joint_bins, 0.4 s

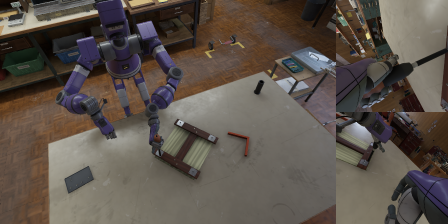R joints 75 48 -34 110 54 -81 20, 555 -208 172, 0 -1 -100, 94 34 0, 4, tips 17 33 106, 18 61 108, 7 43 74, -10 40 66. L joints 99 17 -78 73 6 -49 -10, 758 44 186, 80 49 -35, -49 87 9, 0, tips 65 -96 79, 21 -30 73, 6 -26 66, -11 -26 62. Torso joints 386. Base. Camera 1226 -68 1119, -59 18 -79, 35 93 -5

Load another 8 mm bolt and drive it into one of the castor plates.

128 128 128 128 128 128 128 10 128 128 128 128 128 128 128 128 128 128 128 128 128 127 128 127 128 128 128 0 128 128 128 128 128 128 128 128 128 128 128 128 128 128 128 128
